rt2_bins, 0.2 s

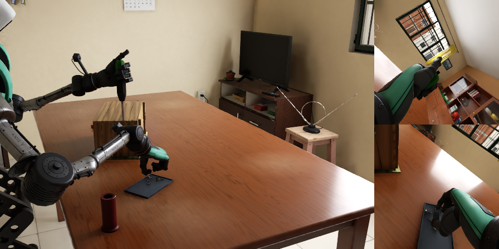R 541 -102 27, 0 18 -98, 95 32 6, 0, tips 18 36 106, 18 58 108, 6 43 74, -10 40 66, -21 39 60. L 519 75 364, 30 -92 23, -92 -35 -16, 0, tips 68 -94 79, 21 -38 82, 6 -29 72, -11 -30 71, -29 -44 76. Base. Camera 156 -1243 582, 39 87 -30, 91 -41 0

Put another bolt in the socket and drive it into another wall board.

0 128 128 128 128 128 128 255 128 128 128 128 128 128 128 128 128 128 128 128 128 128 128 128 128 128 128 128 128 255 128 128 128 128 128 128 128 128 128 128 128 128 128 128 128 128 128 128
